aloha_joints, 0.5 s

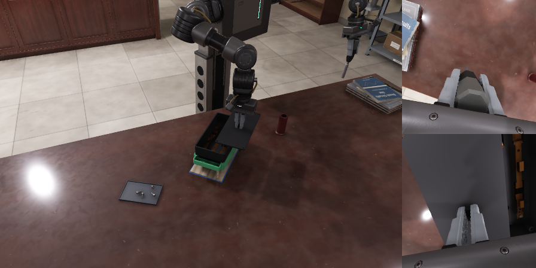R joints 112 50 -128 91 -68 14 12, 534 -450 180, 0 1 -100, -89 -45 -1, 7. L joints 118 22 -110 88 -74 14 -31, 618 181 331, 23 -4 -97, -14 -99 1, 29. Torso joints 736. Base. Camera 1160 -1177 922, -59 49 -64, 64 76 0
[2.053, 0.378, -1.920, 1.543, -1.286, 0.251, -0.541, 0.26, 1.949, 0.870, -2.240, 1.580, -1.190, 0.239, 0.206, 0.07, 0.736, 0.000, 0.000, 0.000]

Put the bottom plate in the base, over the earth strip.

[2.054, 0.378, -1.920, 1.541, -1.286, 0.253, -0.543, 0.00, 1.994, 1.052, -2.252, 1.770, -1.226, 0.144, 0.203, 0.00, 0.736, 0.000, 0.000, -0.001]
